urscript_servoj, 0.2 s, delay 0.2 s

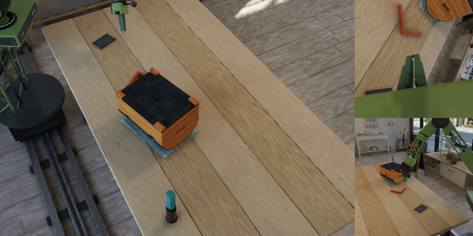R joints 2 34 118 -67 40 62, 773 -174 206, 12 -60 -79, -14 -80 59, 6. Torso joints 617. Base. Camera 1114 -1677 1368, -3 63 -77, 100 4 -1
servoj([0.0421, 0.6013, 2.0519, -1.1769, 0.7037, 1.0834])
rq_move(240)
set_torso([0.617])
set_base([0.000, 0.000, 0.0000])

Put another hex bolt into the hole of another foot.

servoj([0.0954, 0.6052, 1.9900, -1.1828, 0.6814, 1.3154])
rq_move(255)
